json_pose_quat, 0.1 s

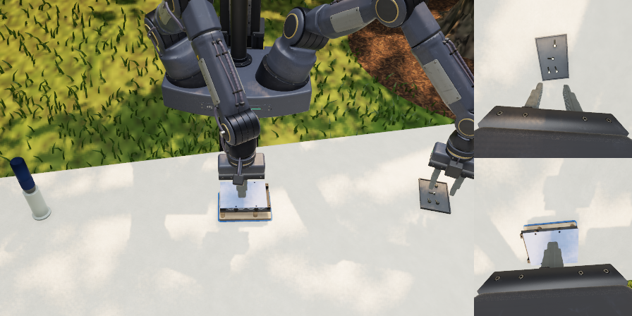R 487 35 79, -3 2 -100, 7 -100 -3, 0. L 448 552 86, 0 0 -100, 39 92 0, 41. Base. Camera 1233 56 920, -72 -3 -69, -5 100 0
{"right": {"position": [0.487, 0.035, 0.079], "rotation": [0.013, -0.999, -0.033, 0.016], "gripper": 0.000}, "left": {"position": [0.448, 0.552, 0.086], "rotation": [0.000, -0.200, -0.980, -0.002], "gripper": 0.041}, "base": [0.000, 0.000, 0.000]}

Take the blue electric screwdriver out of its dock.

{"right": {"position": [0.493, 0.033, 0.071], "rotation": [0.015, -0.999, -0.032, 0.018]}, "left": {"position": [0.447, 0.553, 0.086]}}
